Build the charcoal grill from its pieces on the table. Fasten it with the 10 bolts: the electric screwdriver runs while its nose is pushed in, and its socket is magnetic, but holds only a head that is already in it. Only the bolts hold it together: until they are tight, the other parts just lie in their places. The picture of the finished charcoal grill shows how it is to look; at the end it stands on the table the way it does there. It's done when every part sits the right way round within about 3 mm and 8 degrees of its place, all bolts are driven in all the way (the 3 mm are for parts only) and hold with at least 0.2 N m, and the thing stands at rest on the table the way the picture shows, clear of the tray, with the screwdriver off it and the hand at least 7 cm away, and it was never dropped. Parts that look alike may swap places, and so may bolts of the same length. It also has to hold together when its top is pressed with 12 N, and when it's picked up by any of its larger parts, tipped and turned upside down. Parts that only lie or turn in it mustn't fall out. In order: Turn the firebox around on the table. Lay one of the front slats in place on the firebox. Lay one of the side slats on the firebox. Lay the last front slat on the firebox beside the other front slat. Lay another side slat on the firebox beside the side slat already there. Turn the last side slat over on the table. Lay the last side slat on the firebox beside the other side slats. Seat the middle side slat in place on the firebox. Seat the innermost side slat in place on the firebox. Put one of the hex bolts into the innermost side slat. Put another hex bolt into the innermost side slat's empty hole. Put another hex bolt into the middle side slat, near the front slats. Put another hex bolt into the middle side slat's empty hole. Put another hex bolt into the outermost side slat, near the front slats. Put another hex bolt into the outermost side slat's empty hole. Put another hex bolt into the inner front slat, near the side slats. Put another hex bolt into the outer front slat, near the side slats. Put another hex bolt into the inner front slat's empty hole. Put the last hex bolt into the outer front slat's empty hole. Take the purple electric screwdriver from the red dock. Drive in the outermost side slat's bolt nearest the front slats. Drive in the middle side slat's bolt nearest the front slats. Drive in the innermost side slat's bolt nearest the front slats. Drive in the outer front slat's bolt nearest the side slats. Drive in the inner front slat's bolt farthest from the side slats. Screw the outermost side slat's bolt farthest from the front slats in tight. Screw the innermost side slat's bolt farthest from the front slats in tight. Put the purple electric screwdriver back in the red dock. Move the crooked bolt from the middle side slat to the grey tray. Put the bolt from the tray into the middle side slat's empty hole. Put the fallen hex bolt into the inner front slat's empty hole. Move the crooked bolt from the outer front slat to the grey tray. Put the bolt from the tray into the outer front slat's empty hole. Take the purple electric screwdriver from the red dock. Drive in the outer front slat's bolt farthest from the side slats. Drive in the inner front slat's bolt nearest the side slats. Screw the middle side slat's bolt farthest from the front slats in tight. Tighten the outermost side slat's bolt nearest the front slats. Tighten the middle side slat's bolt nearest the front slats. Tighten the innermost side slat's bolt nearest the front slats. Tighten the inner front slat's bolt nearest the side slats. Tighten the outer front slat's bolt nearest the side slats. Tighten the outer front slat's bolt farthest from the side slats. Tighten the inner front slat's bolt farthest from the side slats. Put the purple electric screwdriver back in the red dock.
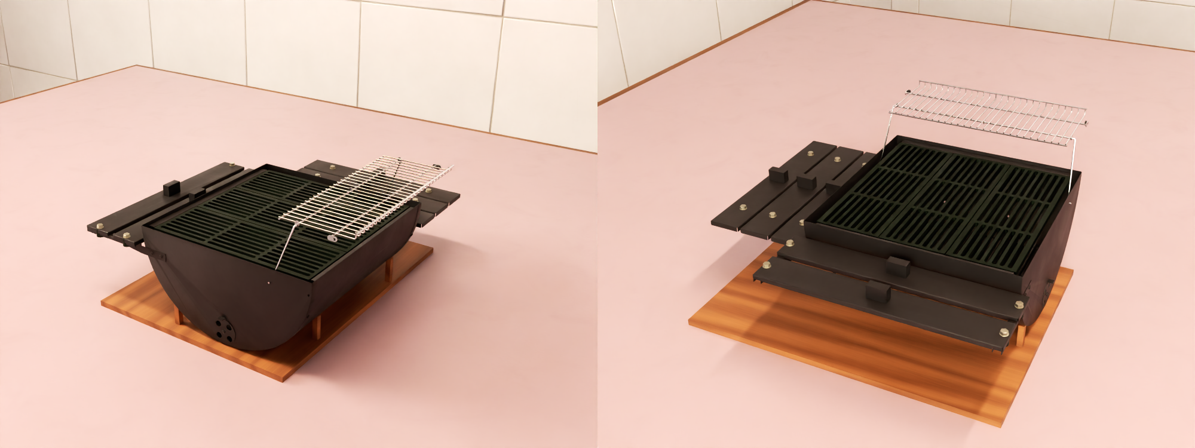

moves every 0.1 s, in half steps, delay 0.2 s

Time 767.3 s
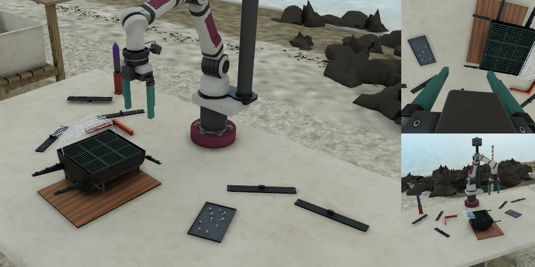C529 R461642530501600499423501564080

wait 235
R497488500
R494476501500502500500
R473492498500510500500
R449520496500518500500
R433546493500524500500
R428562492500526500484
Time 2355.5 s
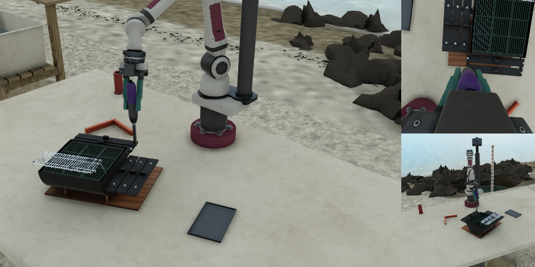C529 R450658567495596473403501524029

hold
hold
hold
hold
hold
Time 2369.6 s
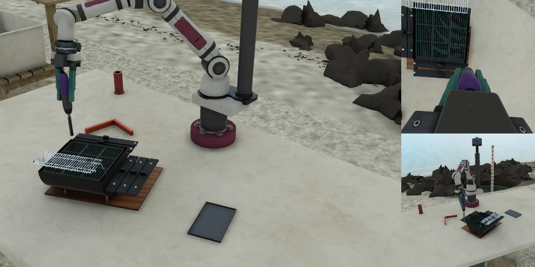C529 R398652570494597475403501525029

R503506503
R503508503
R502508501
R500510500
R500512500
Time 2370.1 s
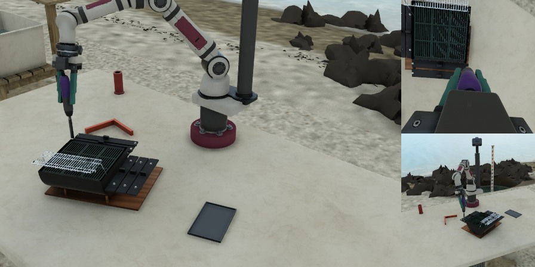C529 R398655570494596474403500525029

R500510500
R500508500
R500506500
hold
R500506500
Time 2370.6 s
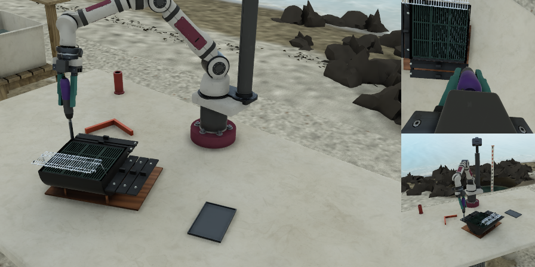C529 R398657570493596474403500525029

R500506500
R500508500
R500508500
R500508500
R500508500
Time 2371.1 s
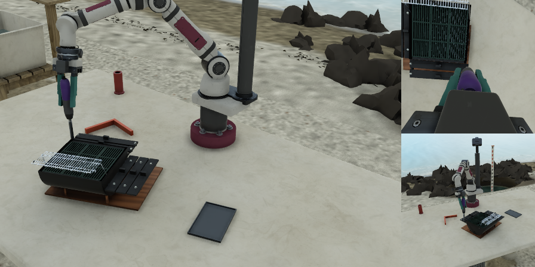C529 R398657570494596474403500525029

R500510500
hold
hold
R500508500
hold
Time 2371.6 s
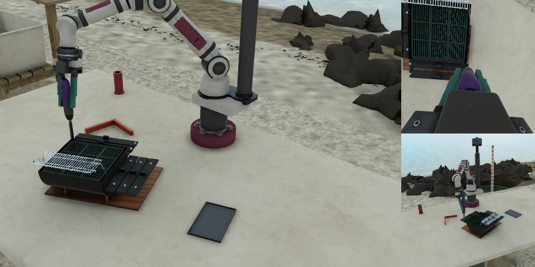C529 R398657570494596474403500525029

hold
R500508500
hold
hold
hold
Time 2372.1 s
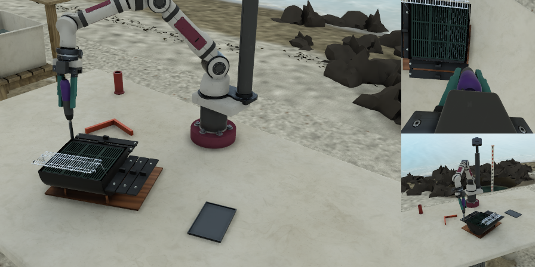C529 R398658570494596474403500524029

hold
hold
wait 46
R500506500
R500502500
R500496500
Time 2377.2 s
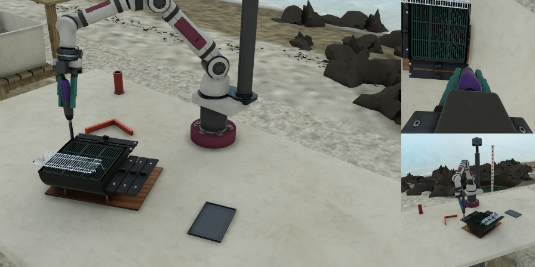C529 R398658570494596474403500525029

R500488500
R500476500
R500454500
R500444500
R500452500
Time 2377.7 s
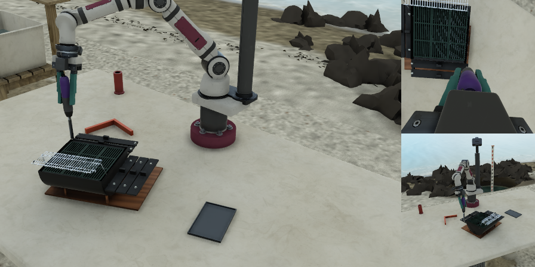C529 R398654570494596474403500525029

R500468500
R501484498
hold
hold
hold
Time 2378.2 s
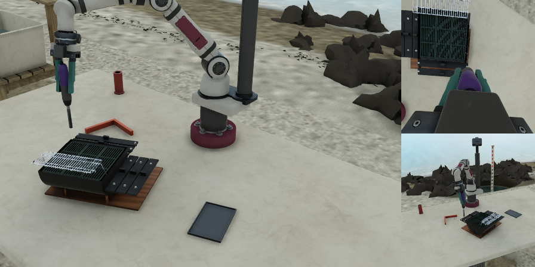C529 R398645570494596474403500525029

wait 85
R500496500
R499482502
R501466506500502500500
R503458534500512500500
R506460565501524498500
R508476590501534498500
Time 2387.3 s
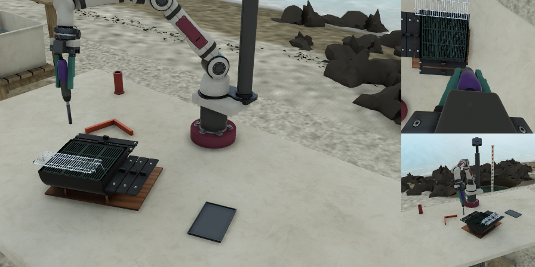C529 R398640571493596474404500526029

R510492604501538498500
R512502611503540497500
R510508613503540497500
R509508611503540497500
R509508611503540497500
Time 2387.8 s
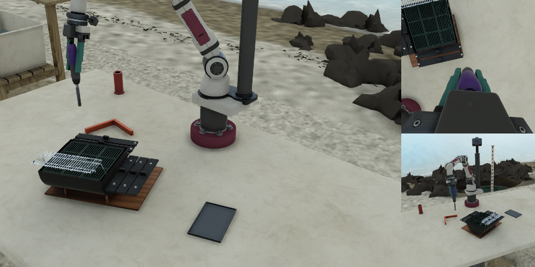C529 R400637599486597478419501558029

R509508611503542500500
R509510614503542500500
R510508613501542498500
R510508613501542498500
R509508611503540500500
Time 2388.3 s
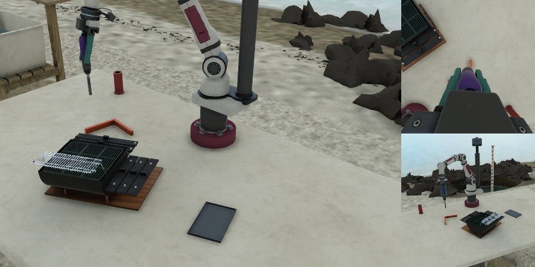C529 R402639628480597485446502584029

R509508611504540498500
R510508613503542500500
R510508613503542500500
R510508613501542498500
R510508613500542500500
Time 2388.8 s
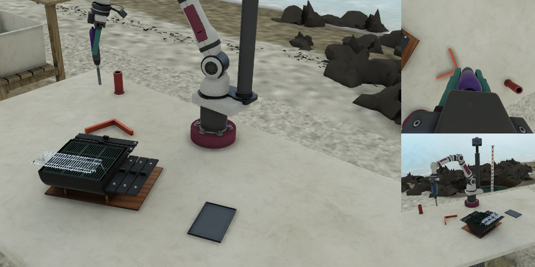C529 R404642658476597494480501598029

R510508613502542501500
R510508613502540501500
R510508613502540501500
R512508614502542501500
R513508612503542500500
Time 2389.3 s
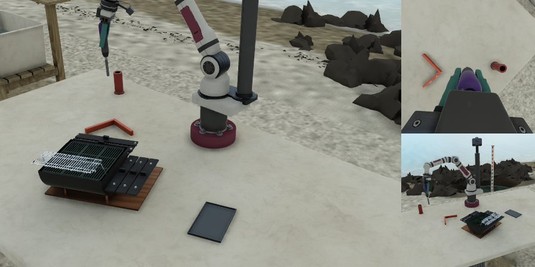C529 R406644684475597501513502599029

R513510612503542500500
R511512608503540503500
R511516600503536503500
R508520572503526503500
R504524539502514501500
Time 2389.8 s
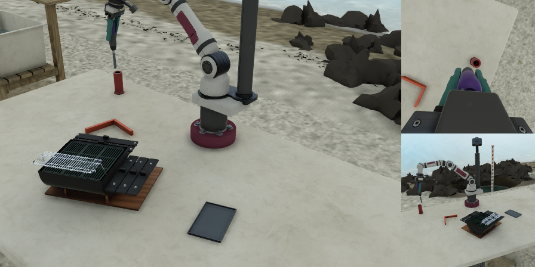C529 R409647715478597511550501587029

R500516516502506501500
R499506504
hold
hold
hold
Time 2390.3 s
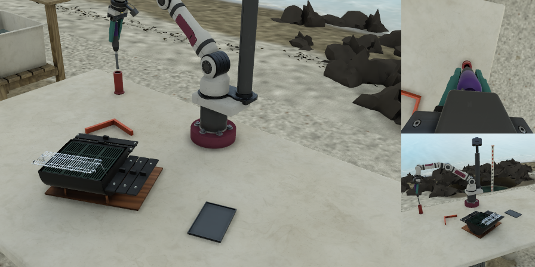C529 R410651720478596514556501583029

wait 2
R500500500
R500506500
R501512498
R501518498
R500528500
R500548500
R500564500
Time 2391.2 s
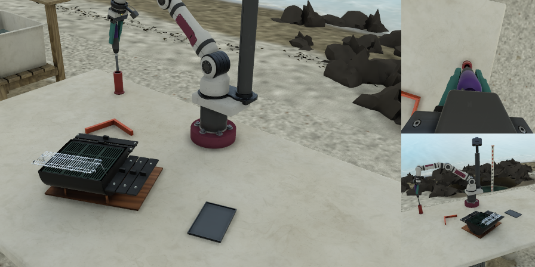C529 R410654720477596514556501583029

R500574500
R501574498
R501562498
R501542498
R500524500
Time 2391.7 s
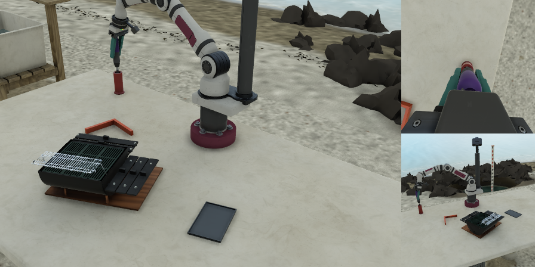C529 R410672720478596514556501583029

R500512500
R500504500
hold
hold
hold
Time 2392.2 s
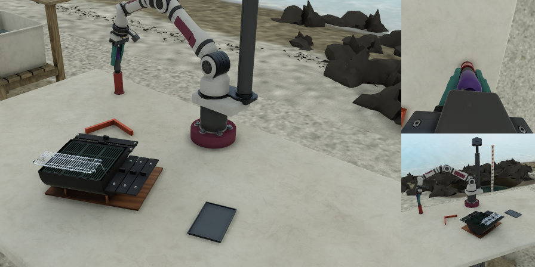C529 R410677720478597514556501583029

hold
hold
R500498500500500500521
R500500500
hold
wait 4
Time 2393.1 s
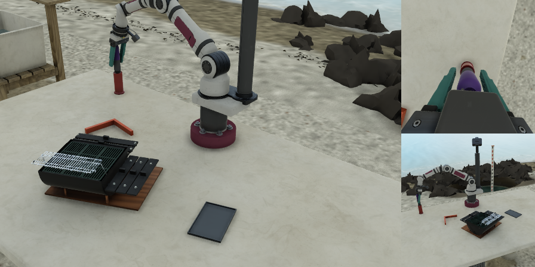C529 R410677720478597514556501583050

R500488500
R500470500
R500444500
R500420500
R500404500
R499400502
R499416502
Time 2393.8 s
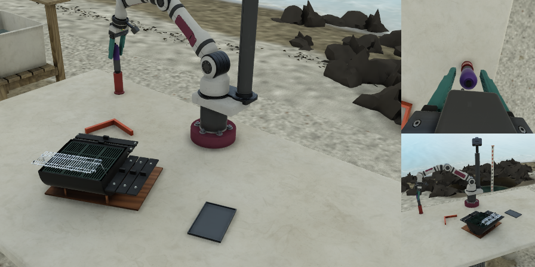C529 R410663720478596514556501583050

R500440500
R500466500
R500486500
R500498500
hold
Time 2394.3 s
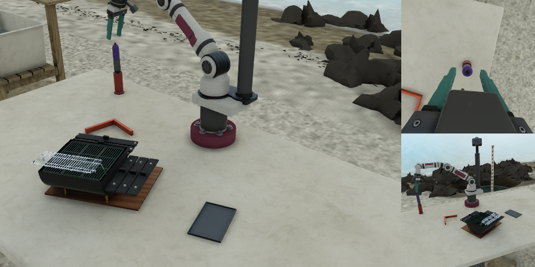C529 R410646720478597514556501583050

hold
hold
hold
hold
hold
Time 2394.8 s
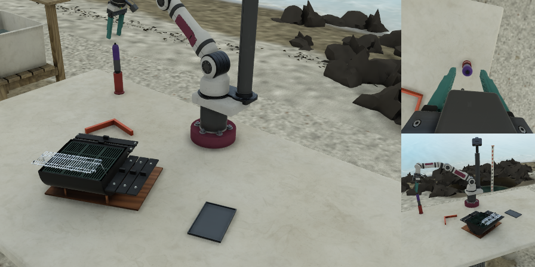C529 R410646720478597514556501583050

hold
hold
hold
hold
hold
